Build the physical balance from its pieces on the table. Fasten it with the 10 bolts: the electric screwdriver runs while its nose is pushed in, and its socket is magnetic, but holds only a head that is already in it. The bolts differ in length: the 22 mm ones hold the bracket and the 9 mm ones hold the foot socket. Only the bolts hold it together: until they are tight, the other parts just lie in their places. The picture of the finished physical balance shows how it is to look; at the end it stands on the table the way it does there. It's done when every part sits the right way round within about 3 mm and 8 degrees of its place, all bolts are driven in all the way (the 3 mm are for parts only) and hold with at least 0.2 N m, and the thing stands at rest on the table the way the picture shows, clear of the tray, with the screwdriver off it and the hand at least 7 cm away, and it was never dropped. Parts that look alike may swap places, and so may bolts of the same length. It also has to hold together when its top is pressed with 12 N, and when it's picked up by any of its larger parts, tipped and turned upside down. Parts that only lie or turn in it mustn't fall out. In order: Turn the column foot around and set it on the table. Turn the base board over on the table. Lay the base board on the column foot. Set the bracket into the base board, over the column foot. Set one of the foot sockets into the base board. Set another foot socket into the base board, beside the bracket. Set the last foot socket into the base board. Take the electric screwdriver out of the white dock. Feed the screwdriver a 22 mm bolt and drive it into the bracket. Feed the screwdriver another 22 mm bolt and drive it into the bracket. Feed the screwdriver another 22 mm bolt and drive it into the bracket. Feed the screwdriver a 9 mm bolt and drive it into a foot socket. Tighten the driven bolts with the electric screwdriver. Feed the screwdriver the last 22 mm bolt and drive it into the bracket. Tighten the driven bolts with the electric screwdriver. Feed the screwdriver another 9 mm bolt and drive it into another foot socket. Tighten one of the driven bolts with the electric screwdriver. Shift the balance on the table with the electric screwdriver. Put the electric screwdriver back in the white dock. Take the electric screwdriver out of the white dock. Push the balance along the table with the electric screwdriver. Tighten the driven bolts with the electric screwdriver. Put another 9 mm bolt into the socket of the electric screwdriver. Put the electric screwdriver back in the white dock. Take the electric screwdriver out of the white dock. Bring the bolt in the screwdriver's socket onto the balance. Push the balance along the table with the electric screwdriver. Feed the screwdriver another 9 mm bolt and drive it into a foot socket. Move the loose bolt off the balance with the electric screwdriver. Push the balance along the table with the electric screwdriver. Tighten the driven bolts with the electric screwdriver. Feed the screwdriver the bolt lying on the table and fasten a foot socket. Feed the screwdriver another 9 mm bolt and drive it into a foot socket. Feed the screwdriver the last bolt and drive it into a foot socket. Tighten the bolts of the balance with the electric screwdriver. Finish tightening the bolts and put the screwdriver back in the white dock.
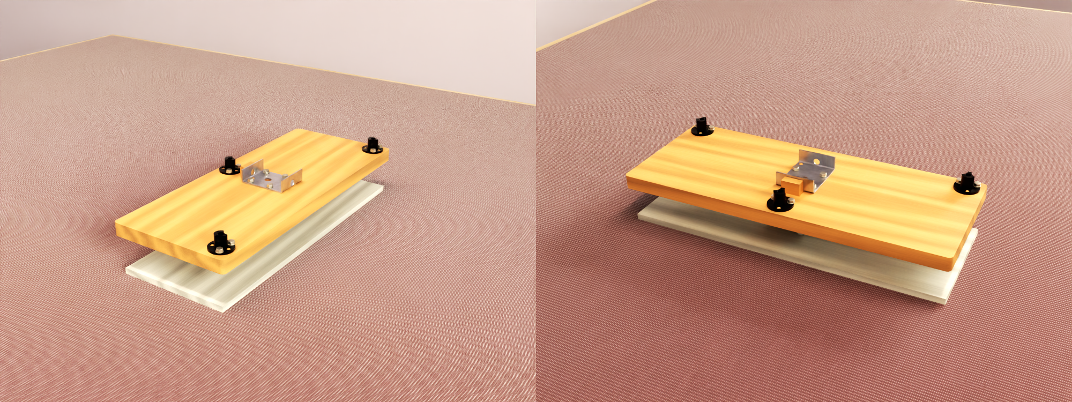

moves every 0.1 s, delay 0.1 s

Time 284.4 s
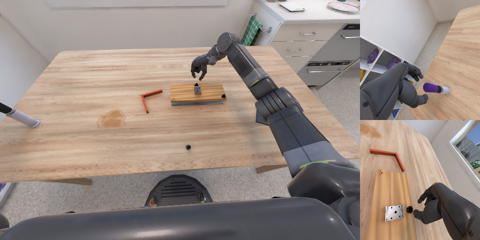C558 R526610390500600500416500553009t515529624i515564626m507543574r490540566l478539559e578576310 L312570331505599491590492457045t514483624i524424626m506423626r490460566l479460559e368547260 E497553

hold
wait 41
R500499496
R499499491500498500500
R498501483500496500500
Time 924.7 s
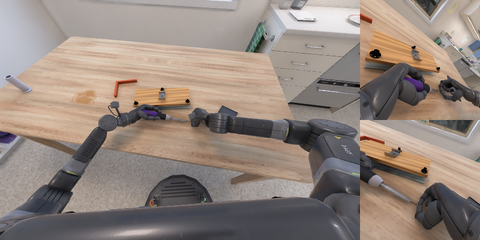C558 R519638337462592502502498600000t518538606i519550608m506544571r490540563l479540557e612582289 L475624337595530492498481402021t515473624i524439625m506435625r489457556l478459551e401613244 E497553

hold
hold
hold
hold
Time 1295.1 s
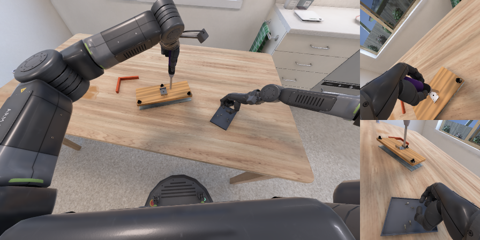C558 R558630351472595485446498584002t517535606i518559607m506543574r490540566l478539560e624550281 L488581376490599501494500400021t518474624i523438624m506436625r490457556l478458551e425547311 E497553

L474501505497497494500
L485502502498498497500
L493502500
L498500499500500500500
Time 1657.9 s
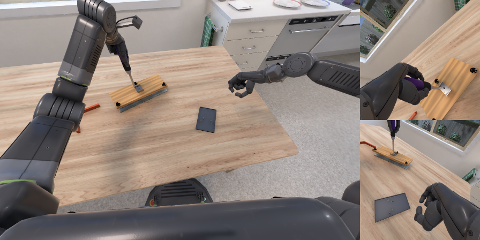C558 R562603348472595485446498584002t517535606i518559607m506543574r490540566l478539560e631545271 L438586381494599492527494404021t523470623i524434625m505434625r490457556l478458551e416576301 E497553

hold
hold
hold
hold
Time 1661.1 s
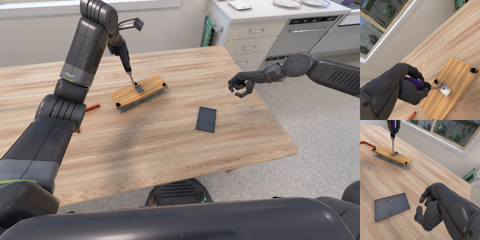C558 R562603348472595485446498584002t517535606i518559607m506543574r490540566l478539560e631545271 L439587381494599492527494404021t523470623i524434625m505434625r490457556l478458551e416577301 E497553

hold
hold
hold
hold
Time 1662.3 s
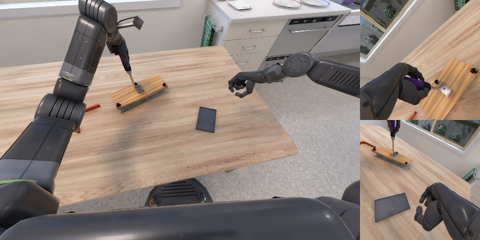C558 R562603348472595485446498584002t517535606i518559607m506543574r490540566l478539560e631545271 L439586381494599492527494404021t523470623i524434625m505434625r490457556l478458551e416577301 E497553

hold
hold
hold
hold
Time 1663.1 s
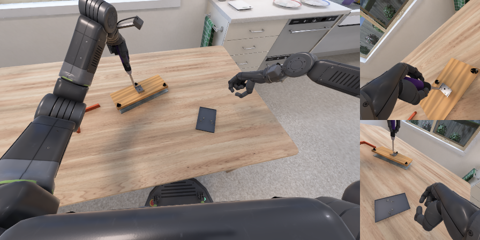C558 R562603348472595485446498584002t517535606i518559607m506543574r490540566l478539560e631545271 L439586381494599492527494404021t523470623i524434625m505434625r490457556l478458551e416577301 E497553

hold
hold
Lt498478492
hold
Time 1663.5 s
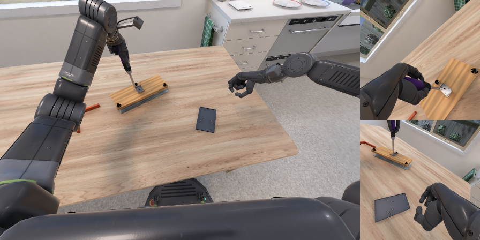C558 R562603348472595485446498584002t517535606i518559607m506543574r490540566l478539560e631545271 L439586381494599492527494404021t523470623i524434625m505434625r490457556l478458551e416577301 E497553

hold
hold
hold
hold
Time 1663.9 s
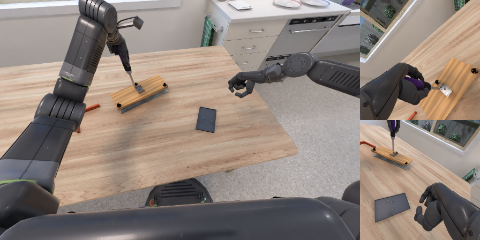C558 R562603348472595485446498584002t517535606i518559607m506543574r490540566l478539560e631545271 L439586381494599492527494404021t523470623i524434625m505434625r490457556l478458551e416577301 E497553

hold
hold
hold
hold
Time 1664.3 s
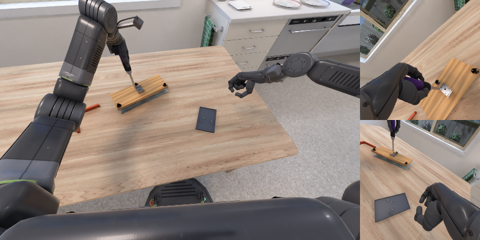C558 R562603348472595485446498584002t517535606i518559607m506543574r490540566l478539560e631545271 L439586381494599492527494404021t523470623i524434625m505434625r490457556l478458551e416577301 E497553

hold
hold
hold
hold
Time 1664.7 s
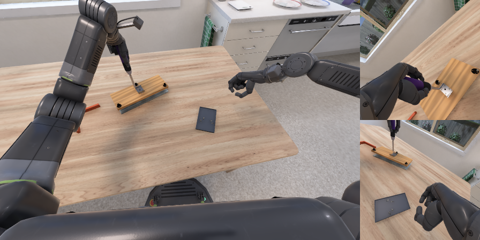C558 R562603348472595485446498584002t517535606i518559607m506543574r490540566l478539560e631545271 L439586381494599492527494404021t523470623i524434625m505434625r490457556l478458551e416577301 E497553

hold
L500497497
L502496495500501500500
L503496494
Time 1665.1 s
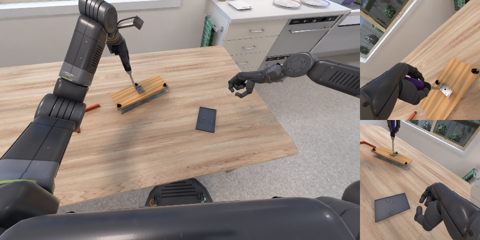C558 R562603348472595485446498584002t517535606i518559607m506543574r490540566l478539560e631545271 L439586381494599492526494404021t523470623i524434625m505434625r490457556l478458551e416577301 E497553

L503497493
L502499494
L501500496500501500500
hold
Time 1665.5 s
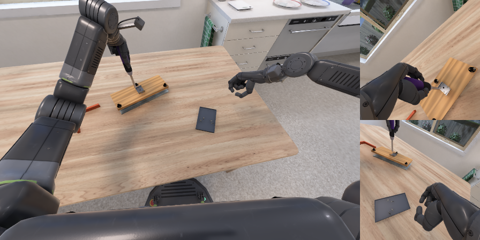C558 R562603348472595485446498584002t517535606i518559607m506543574r490540566l478539560e631545271 L441586379493599492526494404021t523470623i524434625m505434625r490457556l478458551e416578301 E497553

hold
hold
hold
hold
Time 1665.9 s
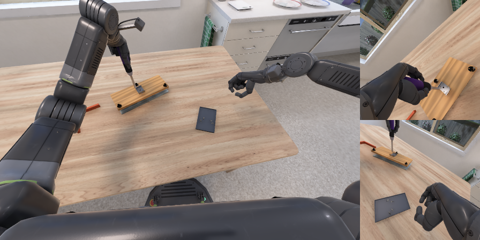C558 R562603348472595485446498584002t517535606i518559607m506543574r490540566l478539560e631545271 L441586378493599492525493403021t523470623i524434625m505434625r490457556l478458551e416578301 E497553

hold
hold
hold
hold
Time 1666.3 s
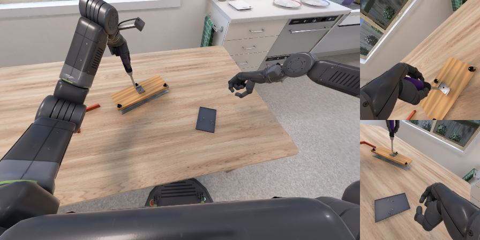C558 R562603348472595485446498584002t517535606i518559607m506543574r490540566l478539560e631545271 L441586378493599492525493403021t523470623i524434625m505434625r490457556l478458551e416578301 E497553

hold
hold
hold
hold
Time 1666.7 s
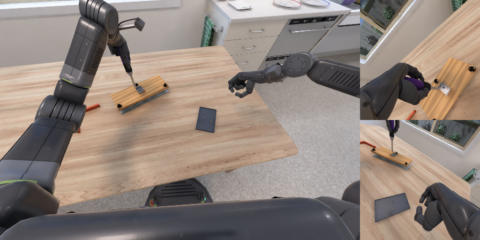C558 R562603348472595485446498584002t517535606i518559607m506543574r490540566l478539560e631545271 L441586378493599492525493403021t523470623i524434625m505434625r490457556l478458551e416578301 E497553

hold
hold
hold
hold
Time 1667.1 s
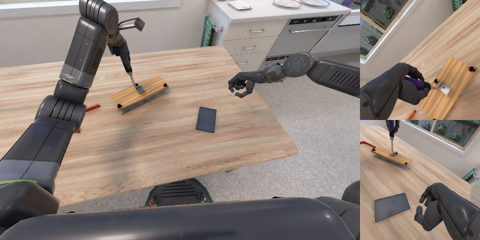C558 R562603348472595485446498584002t517535606i518559607m506543574r490540566l478539560e631545271 L441586378493599492525493403021t523470623i524434625m505434625r490457556l478458551e416578301 E497553

hold
Lm501508497
hold
hold
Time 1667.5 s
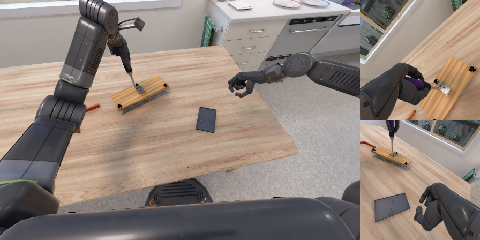C558 R562603348472595485446498584002t517535606i518559607m506543574r490540566l478539560e631545271 L441586378493599492525493403021t523470623i524434625m506434625r490457556l478458551e416578301 E497553

hold
hold
hold
hold
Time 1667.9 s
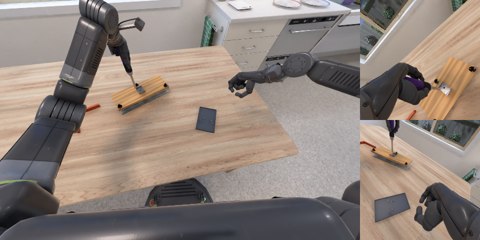C558 R562603348472595485446498584002t517535606i518559607m506543574r490540566l478539560e631545271 L441586378493599492525493403021t523470623i524434625m506434625r490457556l478458551e416578301 E497553

hold
hold
hold
hold
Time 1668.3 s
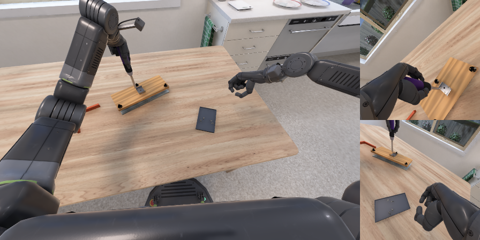C558 R562603348472595485446498584002t517535606i518559607m506543574r490540566l478539560e631545271 L441586378493599492525493403021t523470623i524434625m506434625r490457556l478458551e416578301 E497553

hold
hold
hold
hold
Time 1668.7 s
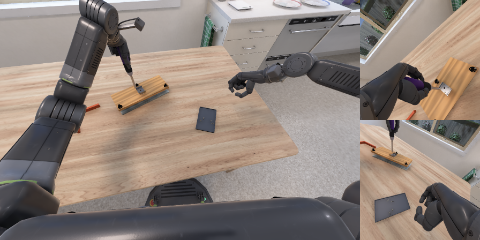C558 R562603348472595485446498584002t517535606i518559607m506543574r490540566l478539560e631545271 L441586378493599492525493403021t523470623i524434625m506434625r490457556l478458551e416578301 E497553

hold
hold
L501499498
L502500497
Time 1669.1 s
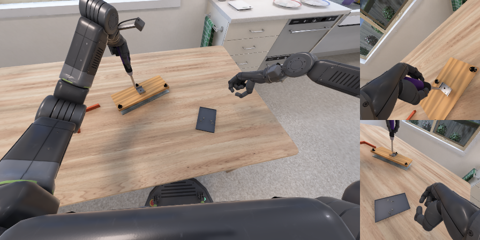C558 R562603348472595485446498584002t517535606i518559607m506543574r490540566l478539560e631545271 L441586378493599492525493403021t523470623i524434625m506434625r490457556l478458551e416578301 E497553

L503502497
L502504498
L501505499
L499504500
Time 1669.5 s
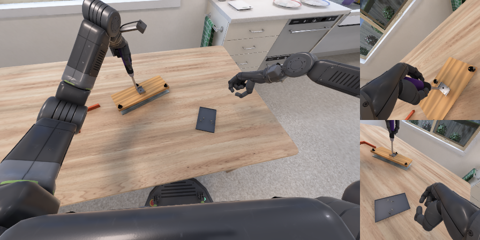C558 R562603348472595485446498584002t517535606i518559607m506543574r490540566l478539560e631545271 L442588378493599492525494403021t523470623i524434625m506434625r490457556l478458551e416579301 E497553

L499503500
L499502500
L499501499
L499500499
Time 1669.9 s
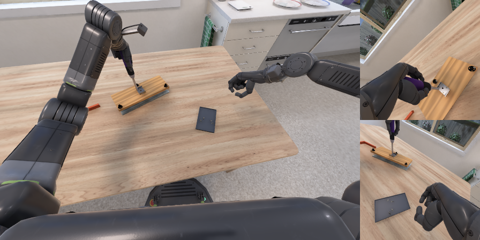C558 R562603348472595485446498584002t517535606i518559607m506543574r490540566l478539560e631545271 L442590378493599491525493403021t523470623i524435625m506434625r490457556l478458551e416580300 E497553

hold
hold
hold
hold
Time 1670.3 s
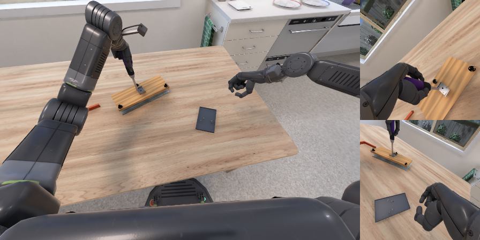C558 R562603348472595485446498584002t517535606i518559607m506543574r490540566l478539560e631545271 L442590379493599492525493403021t523470623i524435625m506434625r490457556l478458551e416580300 E497553

hold
L499500499t498474490i498513496m500510496
L500505498t499471488i497515495m500511495
L500509498
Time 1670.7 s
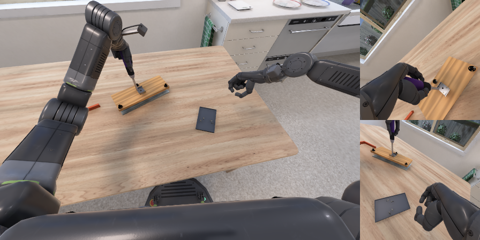C558 R562603348472595485446498584002t517535606i518559607m506543574r490540566l478539560e631545272 L442590379493599492525494403020t523470623i524435625m506434625r490457556l478458551e416581300 E497553

L500511498
L499510498m500512496
L498510498
Lm500511496
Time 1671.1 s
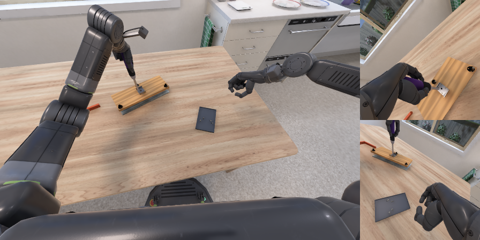C558 R560598346472595485447498585002t517535606i518559607m506543574r490540566l478539560e628540269 L441586377494600493524495403020t524470623i523435625m505435625r490457556l478458550e413576299 E497553

Lt497471487
hold
Lt496472488
Lt488481492i499519494m501516494
